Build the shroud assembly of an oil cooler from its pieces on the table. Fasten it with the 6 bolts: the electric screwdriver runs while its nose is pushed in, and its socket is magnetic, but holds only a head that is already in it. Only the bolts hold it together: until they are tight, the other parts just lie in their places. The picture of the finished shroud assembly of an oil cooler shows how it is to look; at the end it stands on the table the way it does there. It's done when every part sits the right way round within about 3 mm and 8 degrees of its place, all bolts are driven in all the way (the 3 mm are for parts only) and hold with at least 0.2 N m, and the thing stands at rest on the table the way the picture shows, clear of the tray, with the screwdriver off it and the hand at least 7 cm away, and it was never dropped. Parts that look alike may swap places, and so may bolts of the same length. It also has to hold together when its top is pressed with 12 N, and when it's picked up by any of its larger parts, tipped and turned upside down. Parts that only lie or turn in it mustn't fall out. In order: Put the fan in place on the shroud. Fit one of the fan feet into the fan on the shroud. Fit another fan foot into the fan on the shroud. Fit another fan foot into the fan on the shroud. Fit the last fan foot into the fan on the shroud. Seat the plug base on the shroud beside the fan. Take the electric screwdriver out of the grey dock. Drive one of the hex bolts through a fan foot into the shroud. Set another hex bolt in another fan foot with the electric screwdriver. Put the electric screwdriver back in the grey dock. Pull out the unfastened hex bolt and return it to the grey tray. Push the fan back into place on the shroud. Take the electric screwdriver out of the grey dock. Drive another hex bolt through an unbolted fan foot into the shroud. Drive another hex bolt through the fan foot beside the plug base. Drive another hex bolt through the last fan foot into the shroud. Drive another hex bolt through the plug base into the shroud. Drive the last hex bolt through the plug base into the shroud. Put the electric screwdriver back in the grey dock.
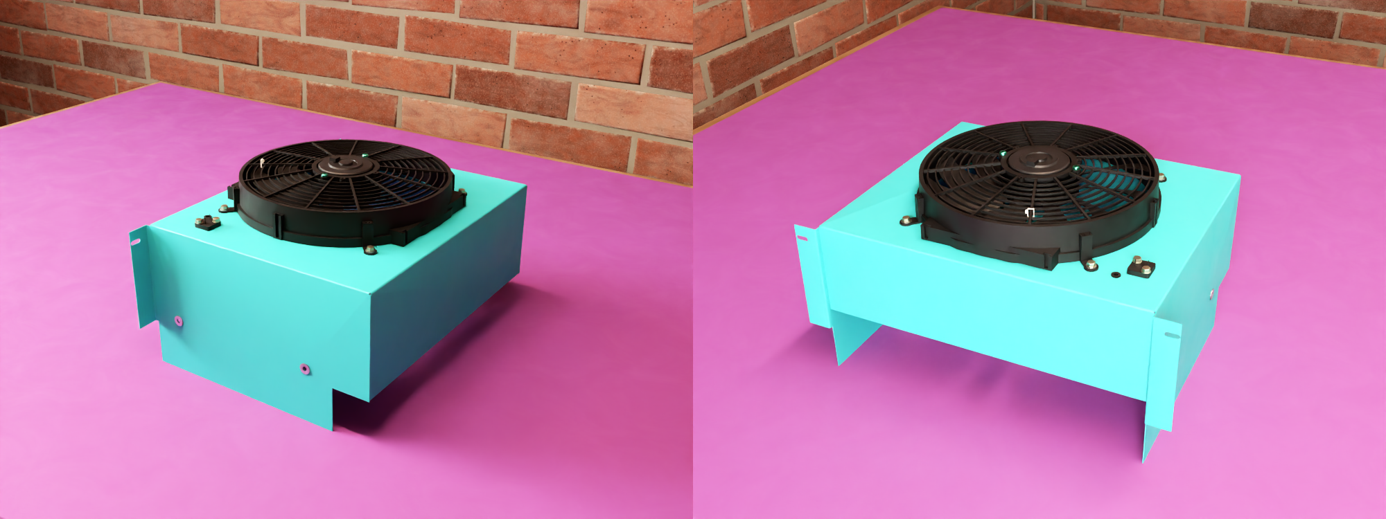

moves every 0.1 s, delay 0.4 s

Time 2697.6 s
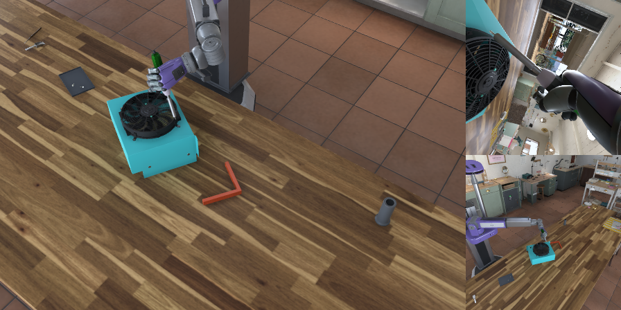C550 R431760538408530526472498404000t535564602i519532574m505529574r492526568l481528564e480742576

R501501501503498503500
R500499501
Rl502501493
hold
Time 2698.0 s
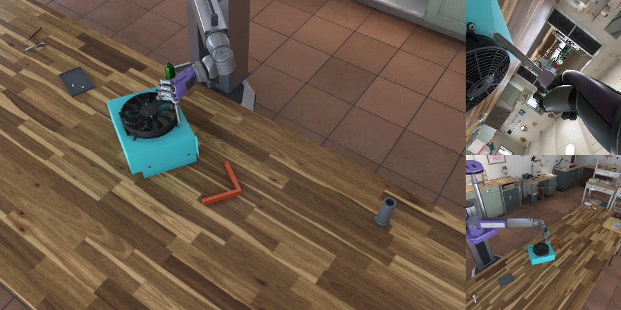C550 R436761532403513519482510402000t535564602i519532574m505529574r492526568l481529564e484747574

hold
hold
hold
hold
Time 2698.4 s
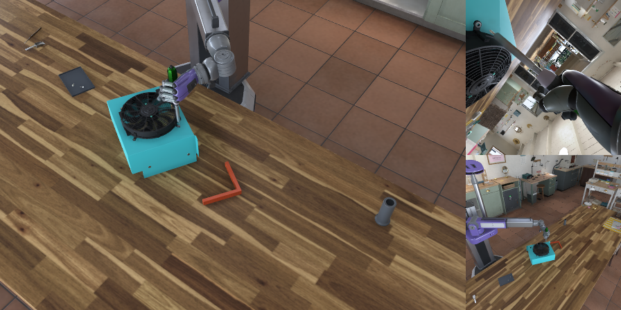C550 R436761532402510519483511402000t535564602i519532574m505529574r492526568l481529564e484747574

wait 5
Rl502500493
hold
hold
hold
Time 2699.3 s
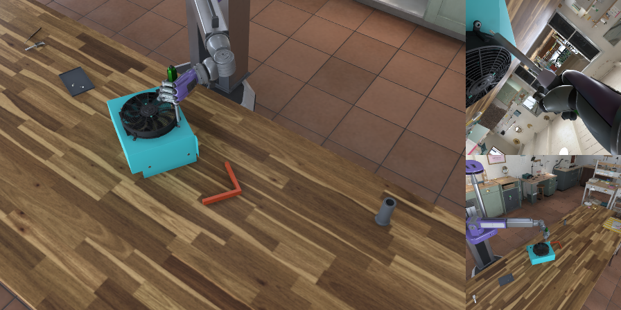C550 R436761532402510519483511402000t535564602i519532574m505529574r492526568l481529564e484747574

hold
hold
hold
hold
hold
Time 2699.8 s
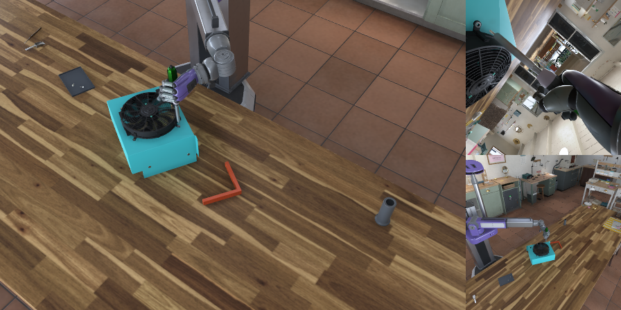C550 R436761532402510519483511402000t535564602i519532574m505529574r492526568l481528564e484747574

hold
hold
hold
hold
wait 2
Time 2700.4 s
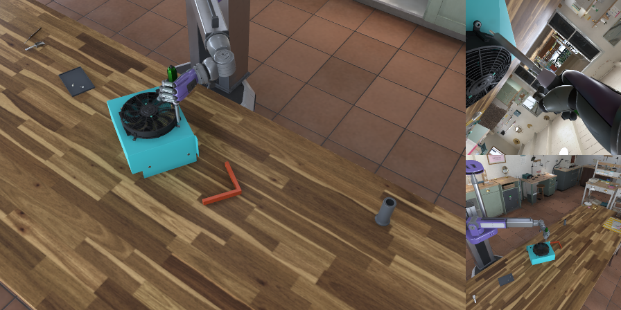C550 R436761532402510519483511402000t535564602i519532574m505529574r492526568l481528564e484747574

hold
hold
hold
Rl502501492
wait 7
Rl502501493
hold
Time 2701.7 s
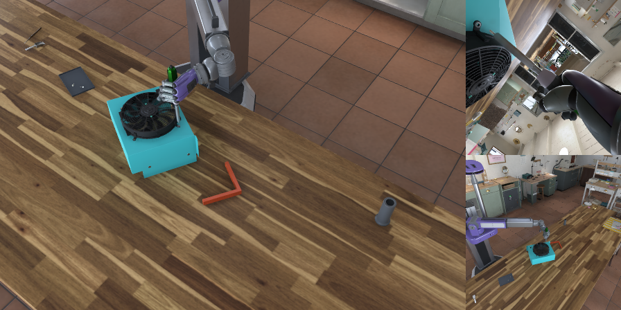C550 R436761532402510519483511402000t535564602i519532574m505529574r492526568l481528564e484747574

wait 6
R499500502
R498504503
R498508504500500500500
R498507504
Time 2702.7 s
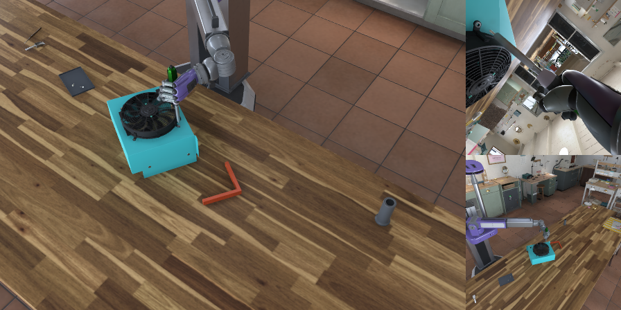C550 R436761532402510519483511402000t535564602i519532574m505529574r492526568l481528564e484747574

R499504502
hold
R500499501
hold
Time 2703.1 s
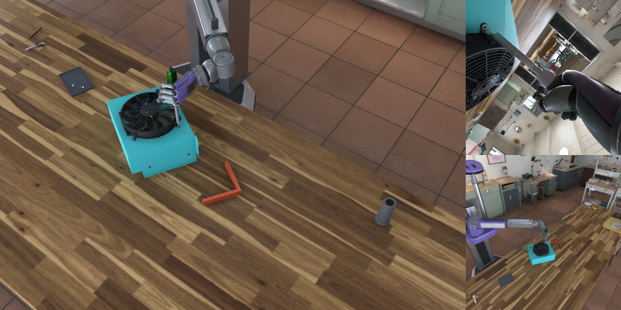C550 R436764533402510519482512402000t535564602i519532574m505529574r492526568l481528564e484750575

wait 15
Rl502502493
hold
hold
hold
hold
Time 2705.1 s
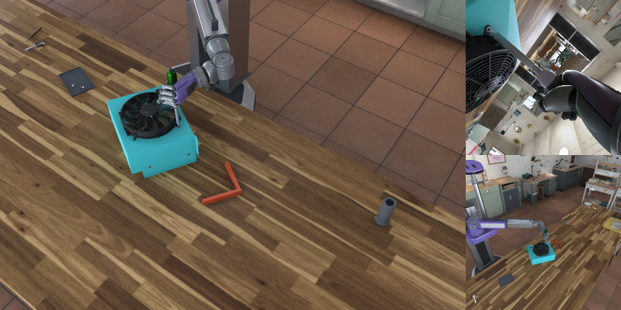C550 R436765533402510519482512402000t535564602i519532574m505529574r492526568l481529564e484751575

Rl502501492
hold
hold
hold
hold
Rl502500492
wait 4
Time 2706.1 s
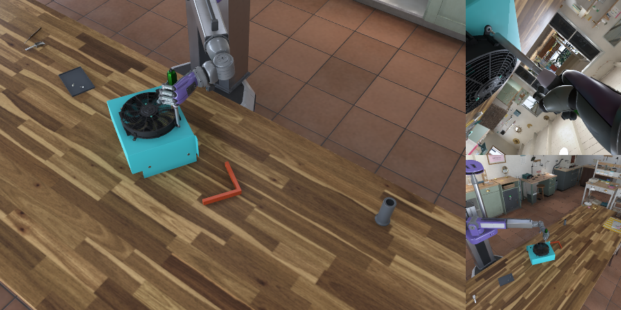C550 R436765533402510519482512402000t535564602i519532574m505529574r492526569l481529564e484751575

hold
hold
hold
hold
hold
Rl502501493
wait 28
R500499502
hold
R500500502
R500500501
R500500501
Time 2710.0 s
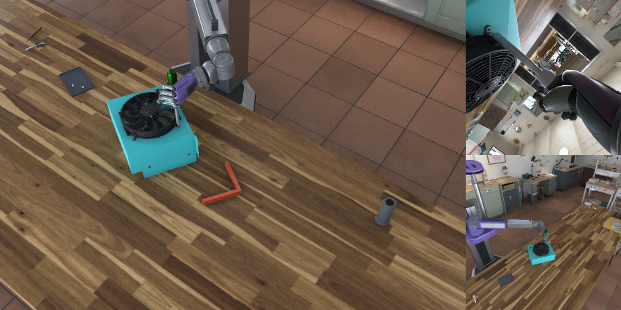C550 R436765533402510519482512402000t535564602i519532574m505529574r492526568l481528564e484751575

hold
hold
hold
hold
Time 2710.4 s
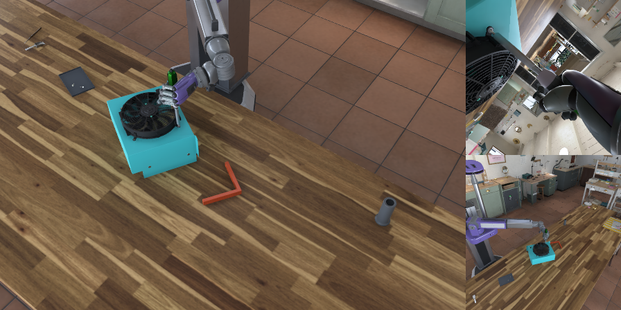C550 R436765533402510519482512402000t535564602i519532574m505529574r492526568l481528564e484752575

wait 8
Rl502501494
hold
hold
hold
Rl502501493
hold
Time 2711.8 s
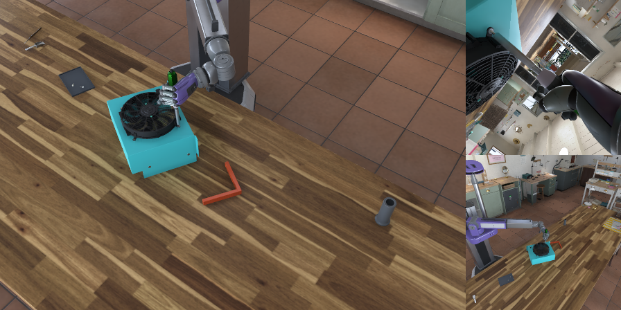C550 R436766533402510519482512402000t535564602i519532574m505529574r492526569l481529564e484752575

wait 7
R499498502
hold
hold
R500498502
hold
hold
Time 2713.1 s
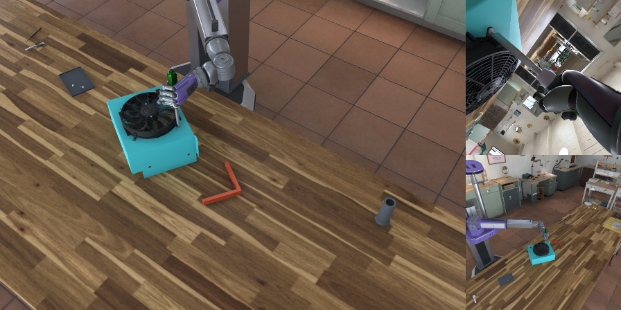C550 R436766533402510519482512402000t535564602i519532574m505529574r492526569l481529564e484752575

hold
hold
hold
hold
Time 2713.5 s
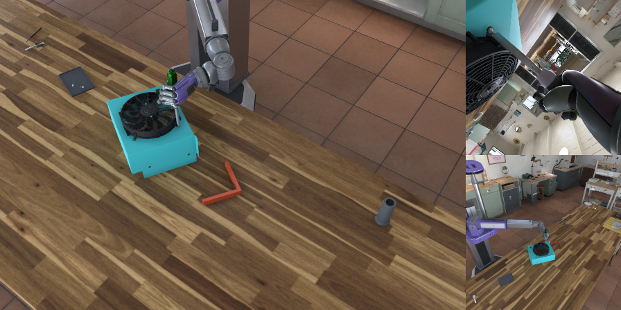C550 R436765533402510519482512402000t535564602i519532574m505529574r492526568l481529564e484752576

hold
hold
hold
hold
hold
hold
Rl502500493
hold
hold
hold
Rl502501493
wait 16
R499499502
hold
R500499502
R500499502
hold
hold
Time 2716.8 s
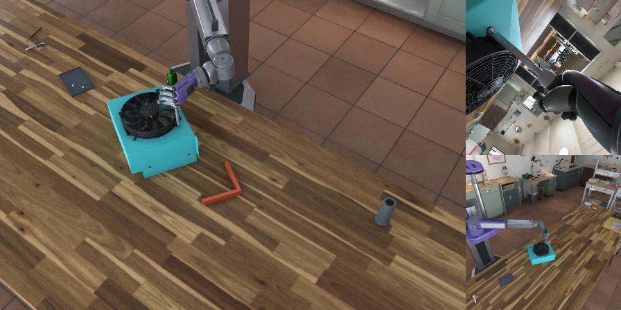C550 R436766533402510519482512402000t535564602i519532574m505529574r492526568l481528564e483752576

hold
hold
hold
hold
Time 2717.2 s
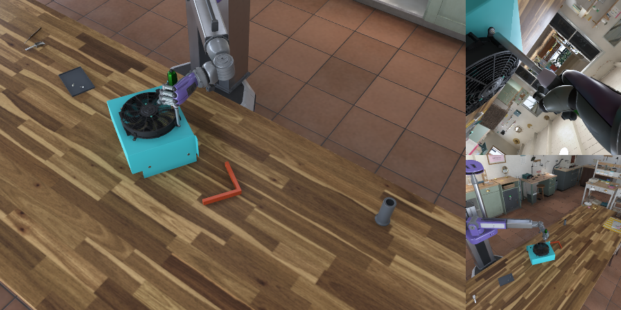C550 R436766534402510519482512402000t535564602i519532574m505529574r492526568l481528564e484752576

hold
hold
Rl502502493
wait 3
Rl502501493
hold
hold
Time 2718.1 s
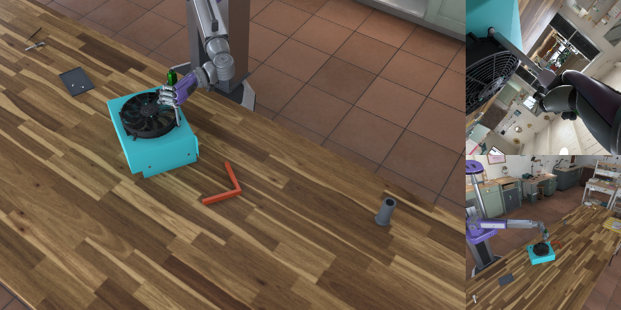C550 R436766534402510519482512402000t535564602i519532574m505529574r492526569l481529564e484752576

hold
hold
hold
hold
Rl502500492
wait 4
Rl502501493
hold
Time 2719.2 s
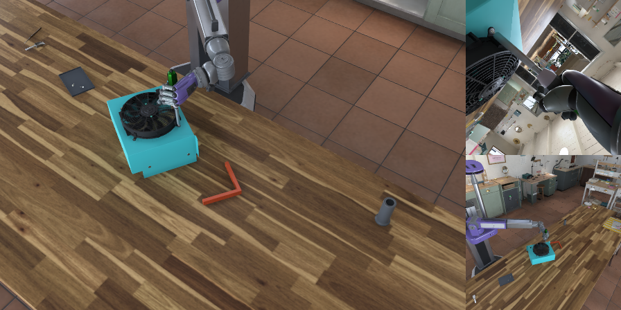C550 R436766534402510519482512402000t535564602i519532574m505529574r492526568l481529564e484752576

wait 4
R499499501
R499500501
R500501501
R500500501
hold
hold
hold
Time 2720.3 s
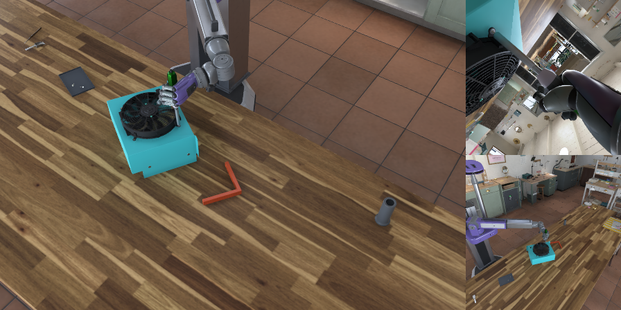C550 R436767534402510519482512402000t535564602i519532574m505529574r492526568l481529564e484752576

hold
hold
hold
hold
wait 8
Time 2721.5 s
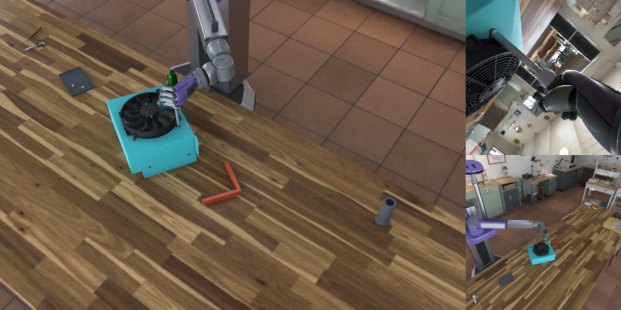C550 R436767533402510519482512402000t535564602i519532574m505529574r492526568l481529564e484753576

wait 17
Rl502501494
hold
hold
hold
hold
Rl502501493
hold
hold
hold
hold
hold
hold
hold
hold
hold
hold
hold
hold
hold
hold
hold
Rl502500493
hold
hold
hold
Rl502501493
hold
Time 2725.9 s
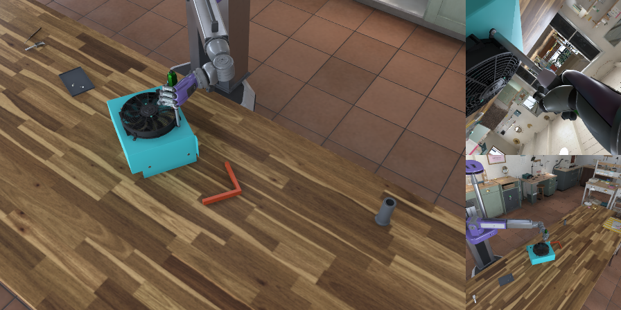C550 R436767533402510519482512402000t535564602i519532574m505529574r492526569l481528564e484753576

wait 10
R500500501
R500501501
R500502502
R499502501
R499502501
hold
R500502501
hold
hold
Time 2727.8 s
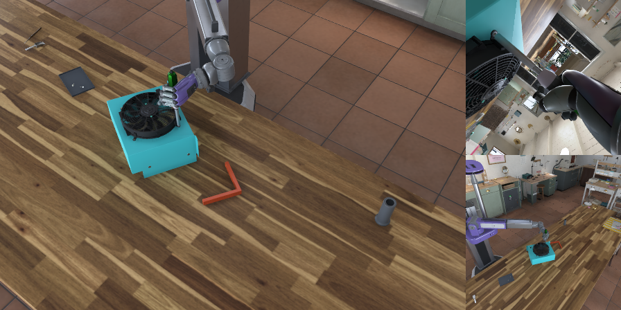C550 R436767534402511519483511402000t535564602i519532574m505529574r492526568l481528564e483753576

R499501501
hold
R499502501
hold
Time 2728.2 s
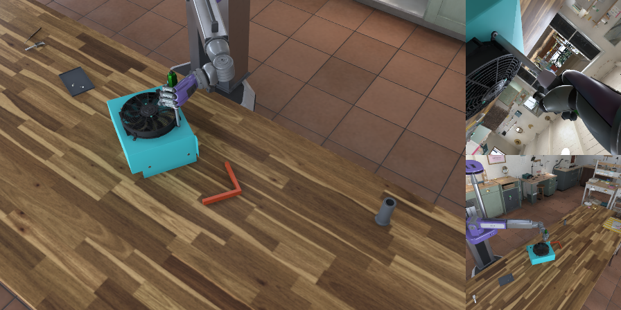C550 R436768534402511519483511402000t535564602i519532574m505529574r492526568l480528564e484753576

hold
hold
hold
hold
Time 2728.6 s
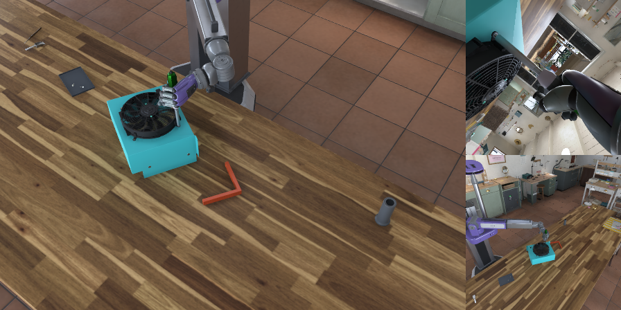C550 R436768534402511519483511402000t535564602i519532574m505529574r492526568l480528564e483753576

hold
hold
hold
hold
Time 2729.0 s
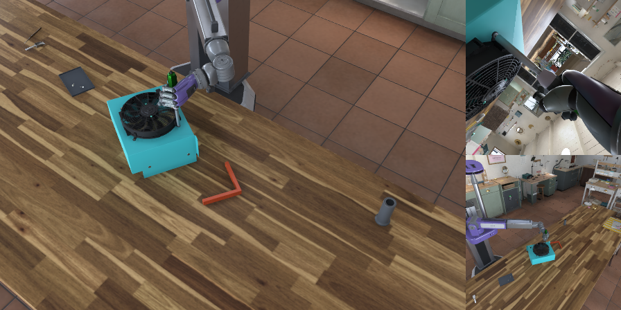C550 R436768534402511519483511402000t535564602i519532574m505529574r492526568l480528564e483753576

hold
Rl502502494
hold
hold
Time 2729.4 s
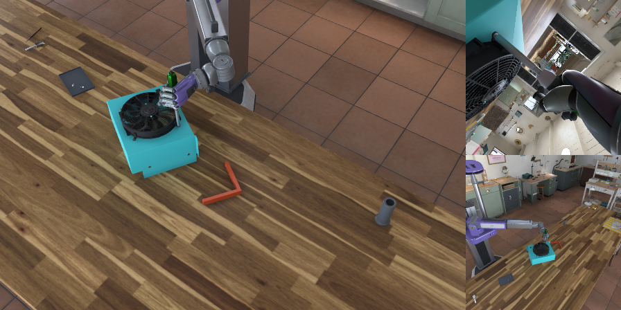C550 R436768534402511519483511402000t535564602i519532574m505529574r492526568l480528564e483753576

Rl502501493
hold
hold
hold
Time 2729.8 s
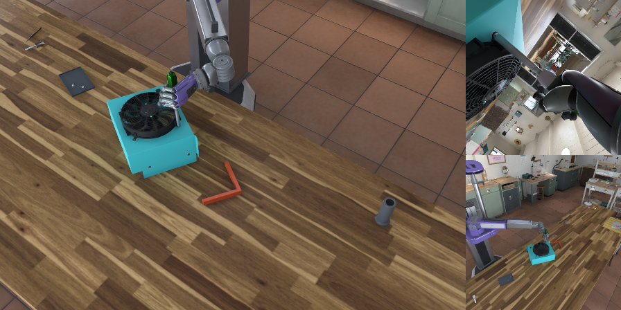C550 R436768534402511519483511402000t535564602i519532574m505529574r492526568l480529565e483753576

Rl502500493
hold
hold
hold
Rl503500493
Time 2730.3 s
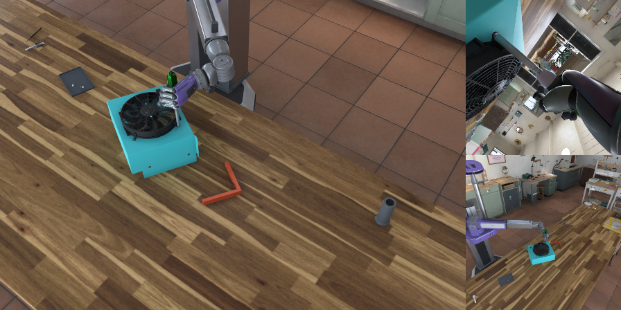C550 R436768534402511519483511402000t535564602i519532574m505529574r491526568l480529565e483753576

hold
hold
hold
hold
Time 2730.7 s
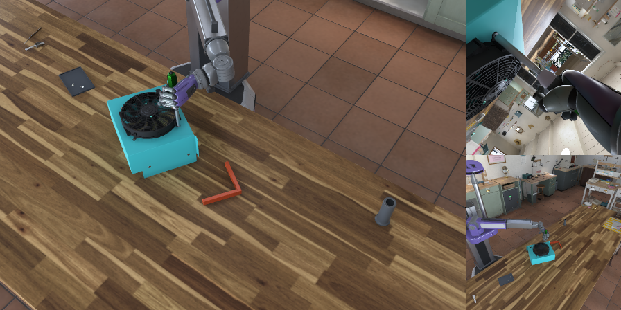C550 R436768534402511519483511402000t535564602i519532574m505529574r491526568l480529564e483753576

hold
hold
Rl502501493
hold
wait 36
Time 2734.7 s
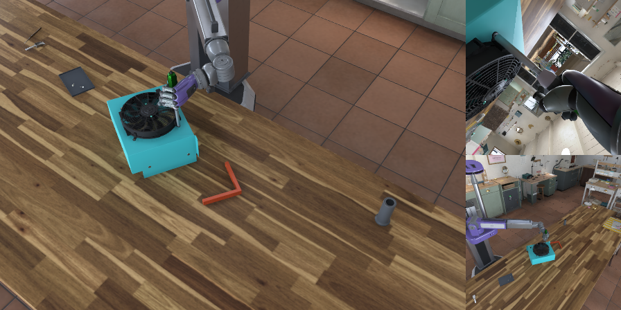C550 R436768534402511519483511402000t535564602i519532574m505529574r491526568l480528564e483753576

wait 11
Rl502502493
hold
hold
hold
